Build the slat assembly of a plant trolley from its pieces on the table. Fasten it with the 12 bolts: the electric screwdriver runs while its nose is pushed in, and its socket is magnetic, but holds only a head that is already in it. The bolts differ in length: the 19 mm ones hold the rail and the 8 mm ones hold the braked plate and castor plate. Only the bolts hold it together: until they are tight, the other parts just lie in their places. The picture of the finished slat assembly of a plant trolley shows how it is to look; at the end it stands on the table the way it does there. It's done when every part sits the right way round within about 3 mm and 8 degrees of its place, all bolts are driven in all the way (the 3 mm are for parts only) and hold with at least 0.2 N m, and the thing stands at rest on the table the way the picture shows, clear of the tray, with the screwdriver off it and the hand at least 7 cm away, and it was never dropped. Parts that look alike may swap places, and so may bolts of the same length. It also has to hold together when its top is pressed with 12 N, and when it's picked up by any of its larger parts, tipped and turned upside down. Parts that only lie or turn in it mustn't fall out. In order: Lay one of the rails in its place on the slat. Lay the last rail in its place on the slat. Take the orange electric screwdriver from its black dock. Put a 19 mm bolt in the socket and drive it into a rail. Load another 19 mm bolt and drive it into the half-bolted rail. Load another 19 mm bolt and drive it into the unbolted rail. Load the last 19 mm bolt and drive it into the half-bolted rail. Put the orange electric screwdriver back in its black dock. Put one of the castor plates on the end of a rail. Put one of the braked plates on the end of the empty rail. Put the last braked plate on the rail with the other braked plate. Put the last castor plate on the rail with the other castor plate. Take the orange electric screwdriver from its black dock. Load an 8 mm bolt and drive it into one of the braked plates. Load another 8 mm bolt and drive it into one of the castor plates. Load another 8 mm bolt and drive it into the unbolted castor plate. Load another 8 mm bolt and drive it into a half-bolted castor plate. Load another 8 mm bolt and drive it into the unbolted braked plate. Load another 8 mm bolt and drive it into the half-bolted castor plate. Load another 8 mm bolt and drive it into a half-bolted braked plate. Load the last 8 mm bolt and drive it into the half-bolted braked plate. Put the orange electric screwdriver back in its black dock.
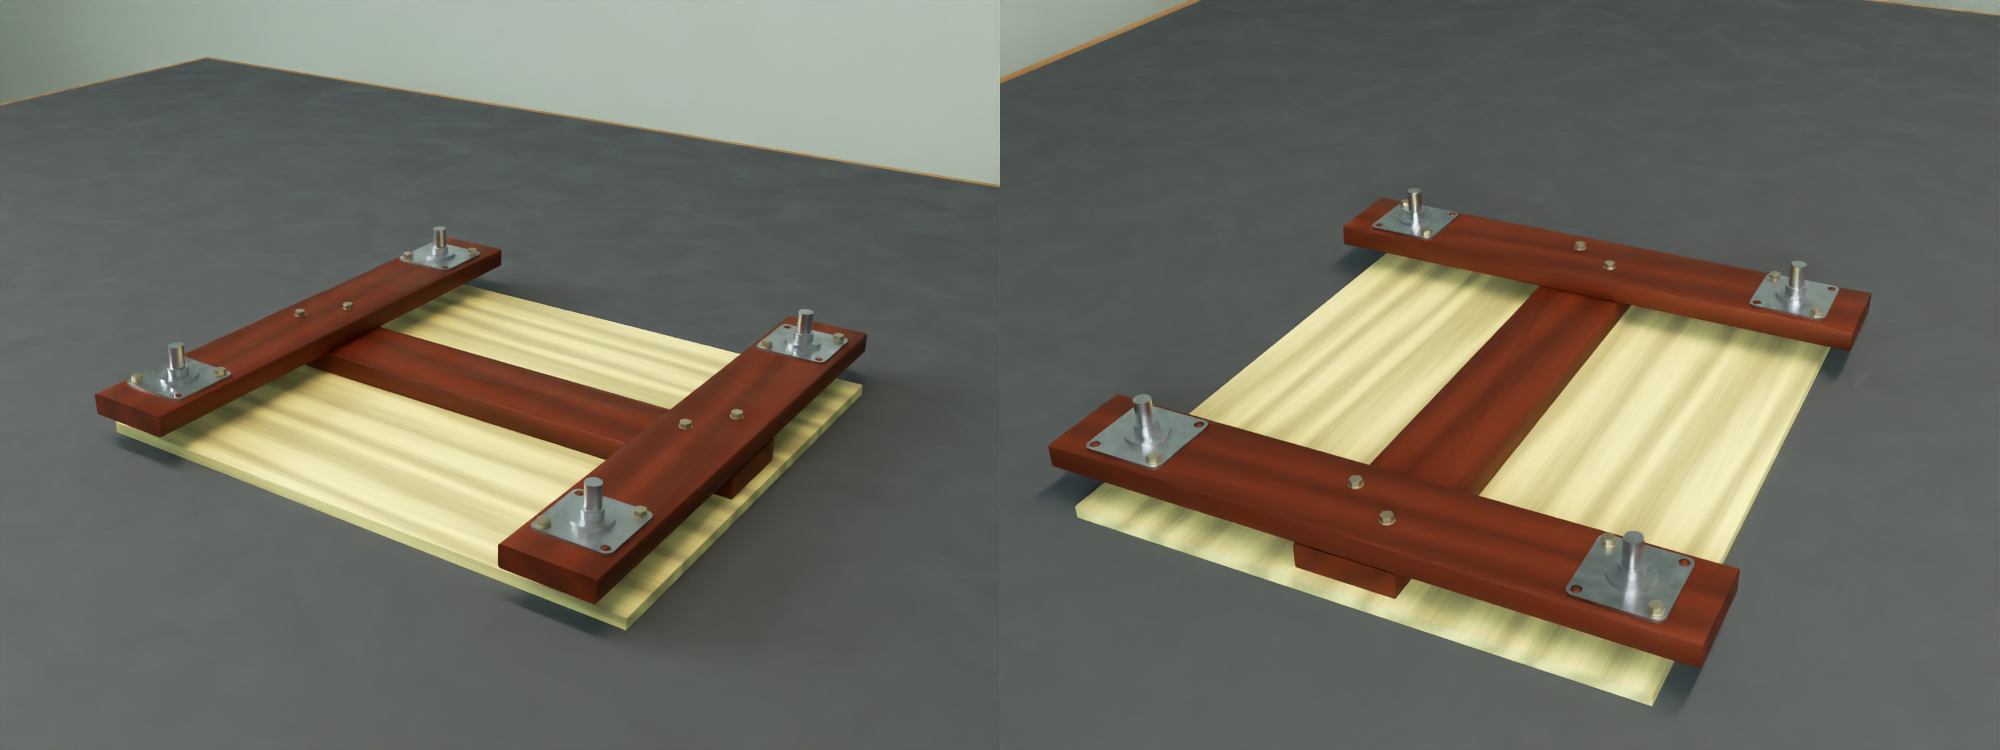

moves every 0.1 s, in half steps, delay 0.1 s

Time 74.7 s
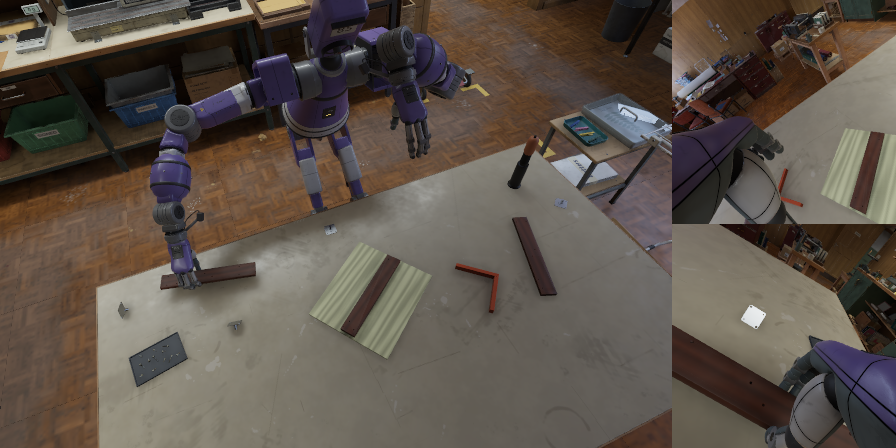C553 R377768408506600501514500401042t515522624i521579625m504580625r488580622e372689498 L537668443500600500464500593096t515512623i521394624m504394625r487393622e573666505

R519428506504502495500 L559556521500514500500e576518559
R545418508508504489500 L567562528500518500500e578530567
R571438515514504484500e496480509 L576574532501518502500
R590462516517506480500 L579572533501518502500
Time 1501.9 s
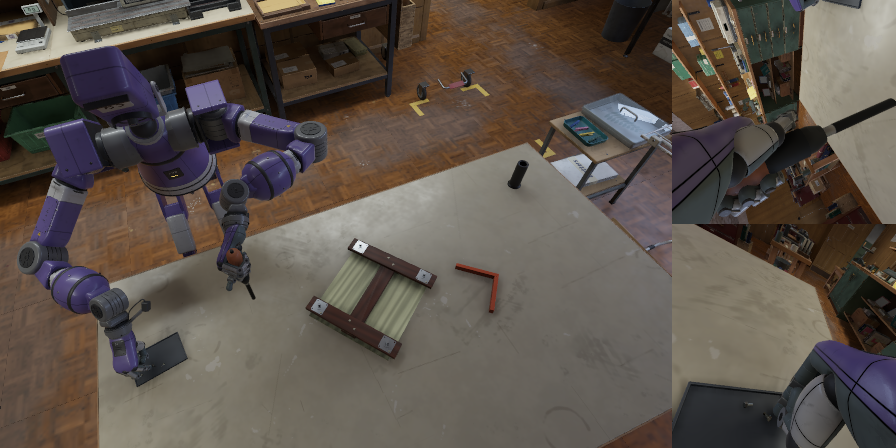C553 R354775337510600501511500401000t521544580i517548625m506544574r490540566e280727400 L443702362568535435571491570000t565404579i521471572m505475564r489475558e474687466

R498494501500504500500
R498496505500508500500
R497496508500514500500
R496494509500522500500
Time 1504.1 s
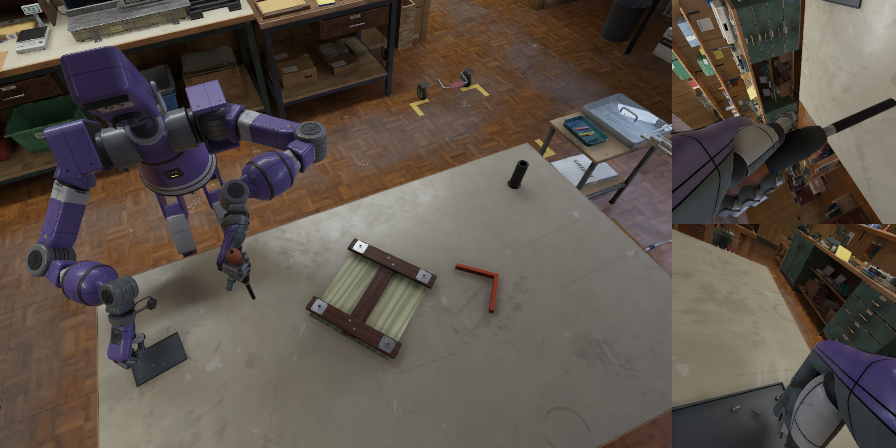C553 R351770341509600497475500403000t521544581i517549625m506544574r490540566e284730400 L443702362568535435571491570000t565404579i521471572m505475564r489475558e474687466

Rt495455541i498544501
Rt496450527i500541497
Rt497460507i500528495
Rt499481498i500515496
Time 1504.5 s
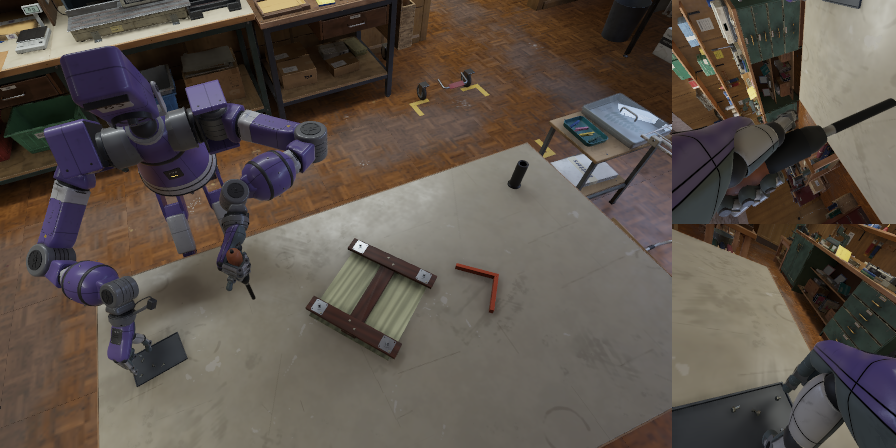C553 R351770341509600497475500403045t516508625i515591628m506544574r490540566e284730400 L443702362568535435571491570000t565404579i521471572m505475564r489475558e474687466

Rt500491498
hold
hold
hold
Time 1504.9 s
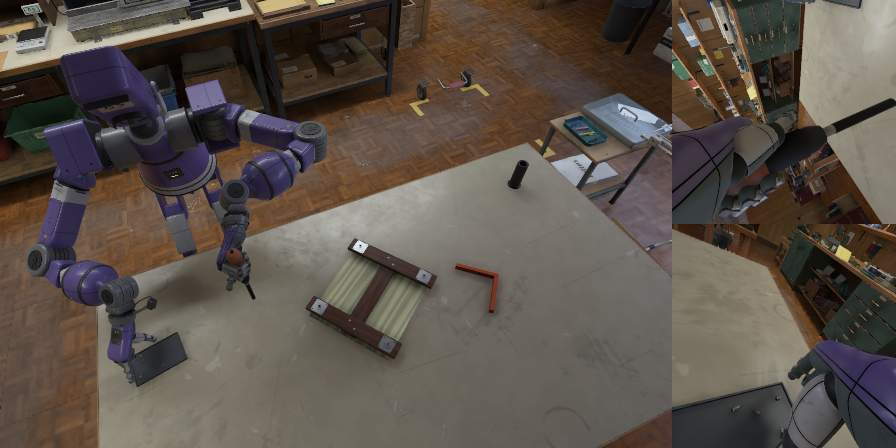C553 R351770341509600497475500403073t515487623i515606624m506544574r490540566e284730400 L443702362568535435571491570000t565404579i521471572m505475564r489475558e474687466

hold
Rt499512502i500495502
Rt500516502i500489502
Rt500516497i500489501
Rt500512492i500488498
Rt500511485i500489492
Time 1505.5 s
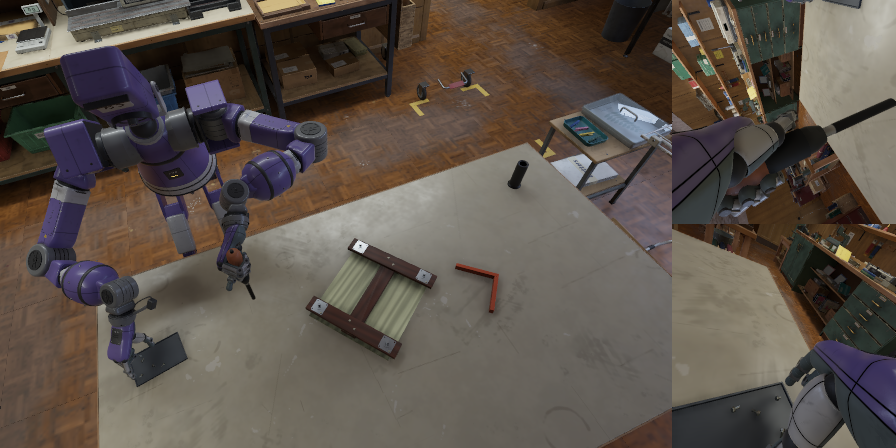C553 R351770341509600497475500403050t515504623i515594625m506544574r490540566e284730400 L443702362568535435571491570000t565404579i521471572m505475564r489475558e474687466

Rt501510486i501487485
Rt501512490i501489485
Rt501512495i501491490
Rt501511498i501491496
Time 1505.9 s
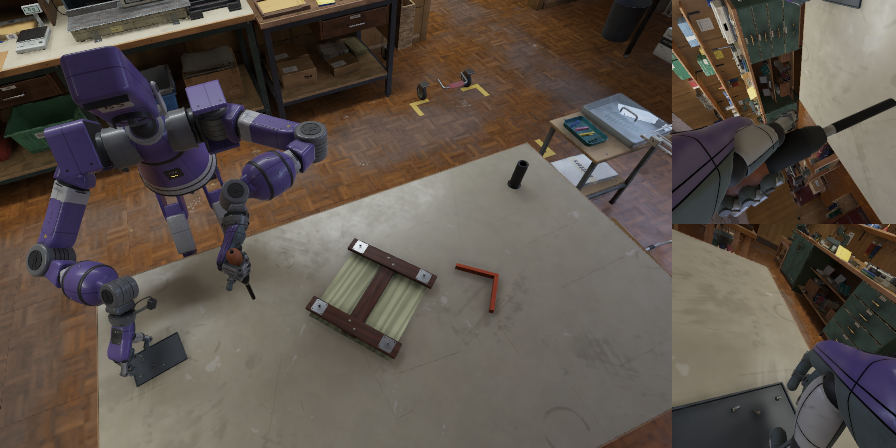C553 R351770341509600497475500403027t516518608i516577610m506544574r490540566e284730400 L443702362568535435571491570000t565404579i521471572m505475564r489475558e474687466

Rt501510499i501491499
Rt501506500i502488500
Ri501495500
Rt500503500i500495500
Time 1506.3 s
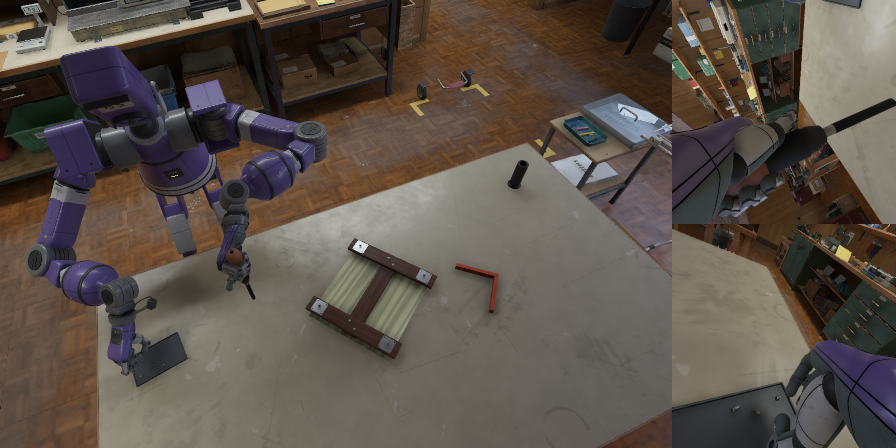C553 R351770341509600497475500403010t517529606i518565608m506544574r490540566e284730400 L443702362568535435571491570000t565404579i521471572m505475564r489475558e474687466

Rt500496500
Rt500497499i501495499m500500498r500500499
Rt500502498i501492497m500500497r500500497
Rt500505498i501492497m500500497
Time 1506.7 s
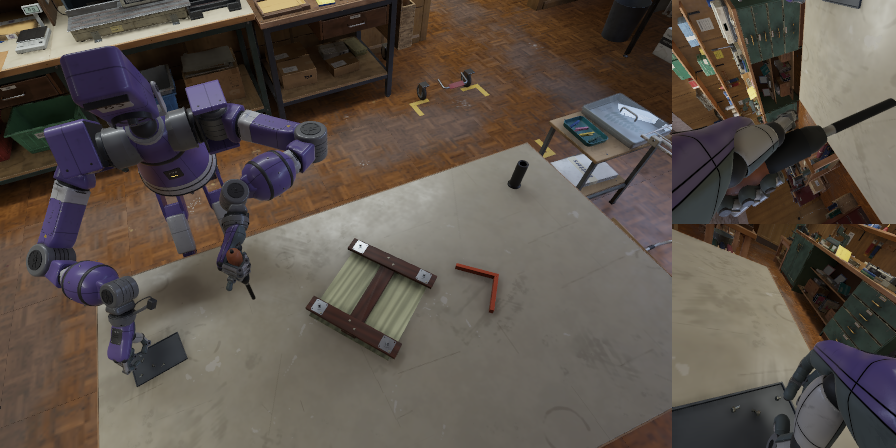C553 R351770341509600497475500403010t517528606i518562608m507544574r490540566e284730400 L443702362568535435571491570000t565404579i521471572m505475564r489475558e474687466

Rt501506498m500500497r500500497
Rt500505499m500500497r500500497
Rt500500502i499506503m500500502r500500503
Rm500499504
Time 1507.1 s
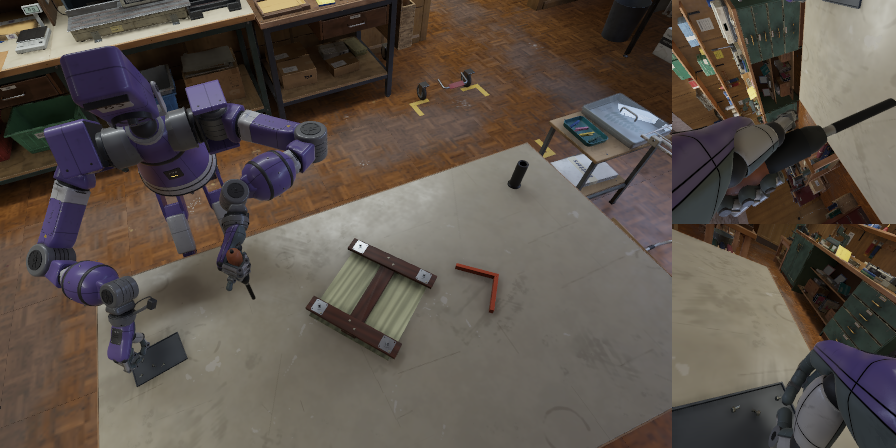C553 R351770341509600497475500403000t518535604i519555605m507544569r490540561e284730400 L443702362568535435571491570000t565404579i521471572m505475564r489475558e474687466

hold
Rm500500502
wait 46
R506506499499502498500t500501500i500499500
R512514496499506498500i500498500e513502495
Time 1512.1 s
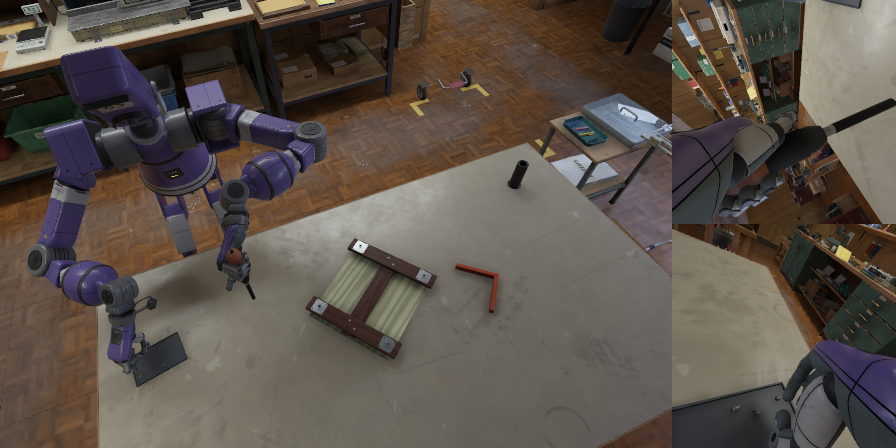C553 R351770341509600497475500403004t518533606i518561608m507543574r490540566e284730400 L443702362568535435571491570000t565404579i521471572m505475564r489475558e474687466

R518524495500508500500t500502499i500498499
R523532492500510500500t500504498i500496498m500500498r500500498
R521532493500510500500t500506497i501494497m500500497r500500497
R516528496500508500500t501506497m500500497
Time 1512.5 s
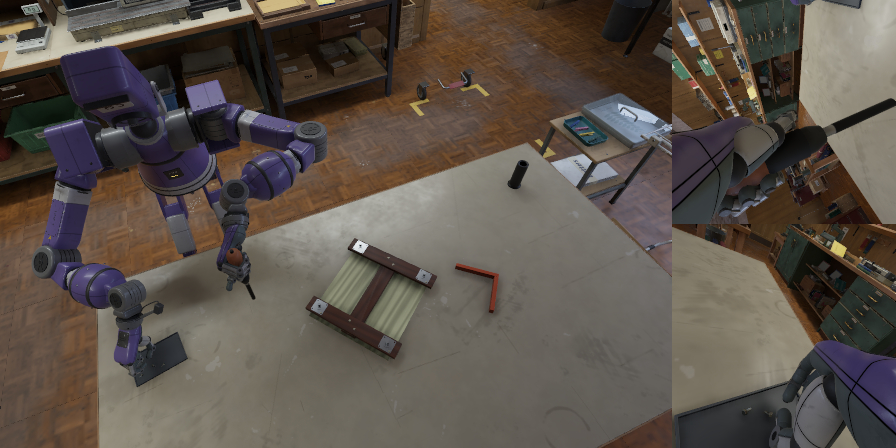C553 R355775340510599497470500405001t518535606i518559607m507543574r490540565e289732399 L443702362568535435571491570000t565404579i521471572m505475564r489475558e474687466

R511522499i501496498m500500497r500500497
R504518500t499497503i499503503m499500502r500500502
R500512500i499504503r500500504
R500508500t499496503m500500502
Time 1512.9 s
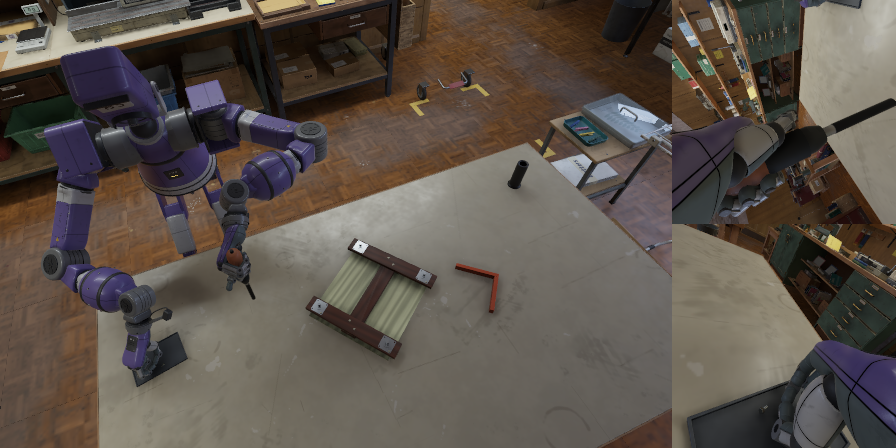C553 R357780339510599496467500406000t518540603i519554606m507543570r490540562e293734400 L443702362568535435571491570000t565404579i521471572m505475564r489475558e474687466

R500504500m500500502
R500502500
hold
hold
